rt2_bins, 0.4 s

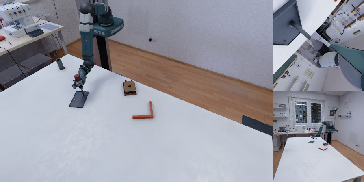R 261 -692 137, -31 -95 -1, 95 -31 7, 0, tips 35 65 102, 20 40 65, 5 40 64. Base. Camera 942 -1101 780, -31 63 -71, 89 46 2

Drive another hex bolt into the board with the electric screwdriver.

0 122 122 128 128 127 125 255 128 128 128 128 128 128 128 128 128 128 128 128
